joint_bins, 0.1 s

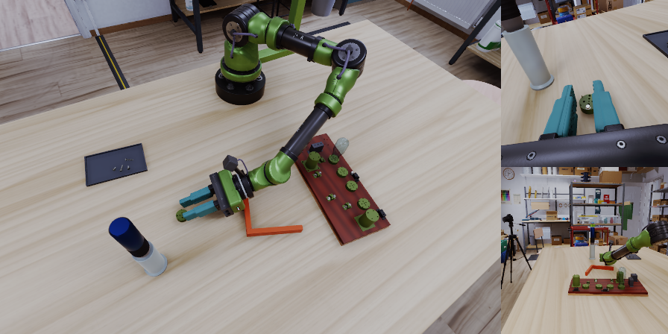R joints -27 82 -61 103 -39 34 -60, 351 -341 37, -17 -96 -24, -98 17 1, 24. Camera 622 -380 588, -45 34 -83, 52 85 7

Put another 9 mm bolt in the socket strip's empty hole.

129 127 128 128 128 129 127 64
